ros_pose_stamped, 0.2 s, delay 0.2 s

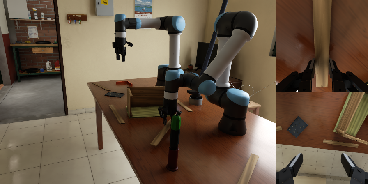R 551 -186 337, -1 0 -100, -12 99 0, 85. L 411 291 45, 0 0 -100, 67 -74 0, 30. Camera 963 1176 561, -36 -88 -31, -93 37 2
right_pose: {position: {x: 0.5511, y: -0.1865, z: 0.3368}, orientation: {x: 0.061, y: -0.998, z: 0.001, w: 0.003}}
right_gripper: {position: 0.0852}
left_pose: {position: {x: 0.4108, y: 0.2914, z: 0.0450}, orientation: {x: 0.934, y: 0.358, z: 0.000, w: 0.001}}
left_gripper: {position: 0.0305}

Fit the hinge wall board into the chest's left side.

right_pose: {position: {x: 0.5992, y: -0.1942, z: 0.2721}, orientation: {x: 0.247, y: -0.969, z: 0.000, w: 0.004}}
right_gripper: {position: 0.0374}
left_pose: {position: {x: 0.4052, y: 0.2732, z: 0.1194}, orientation: {x: 0.954, y: 0.301, z: -0.008, w: 0.010}}
left_gripper: {position: 0.0209}
